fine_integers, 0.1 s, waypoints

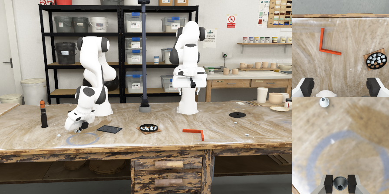R 580 -442 66, -25 -32 -91, -78 63 0, 22. L 605 231 294, 0 0 -100, 0 -100 0, 80. Camera 2013 -113 618, -97 6 -24, 6 100 0
57955,-44223,6612,11792,-24859,2587,2169,60521,23064,29442,-31407,47,-13,8000

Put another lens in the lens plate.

54089,-34793,6974,11982,-23854,3121,1666,60512,23094,29449,-31407,43,-26,8000
